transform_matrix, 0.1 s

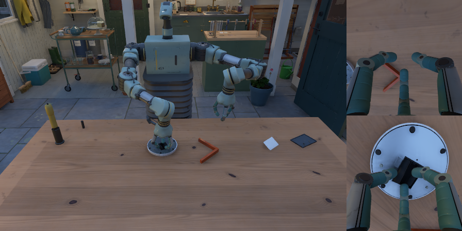R 562 -24 795, -17 -8 -98, -43 90 0, 31, tips 0 -24 146, 21 12 147, -20 11 146. L 450 293 898, -13 -7 -99, -42 91 -1, 33, tips 0 24 147, 21 -12 147, -21 -13 147. Base. Camera 1532 41 1545, -86 -1 -51, 0 100 -1
right matrix: -0.886 -0.432 -0.172 0.562 -0.424 0.902 -0.080 -0.024 0.190 0.002 -0.982 0.795; gripper: 0.031; thumb: 0.000 -0.024 0.146; index: 0.021 0.012 0.147; middle: -0.020 0.011 0.146
left matrix: -0.896 -0.424 -0.133 0.450 -0.418 0.906 -0.072 0.293 0.151 -0.009 -0.988 0.898; gripper: 0.033; thumb: 0.000 0.024 0.147; index: 0.021 -0.012 0.147; middle: -0.021 -0.013 0.147
base: 0.000 0.000 0.000

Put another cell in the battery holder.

right matrix: -0.886 -0.432 -0.170 0.563 -0.424 0.902 -0.083 -0.023 0.189 -0.002 -0.982 0.792; gripper: 0.050; thumb: 0.000 -0.024 0.147; index: 0.022 0.013 0.146; middle: -0.046 0.022 0.151
left matrix: -0.896 -0.424 -0.134 0.451 -0.418 0.906 -0.072 0.293 0.152 -0.009 -0.988 0.897; thumb: 0.000 0.025 0.147
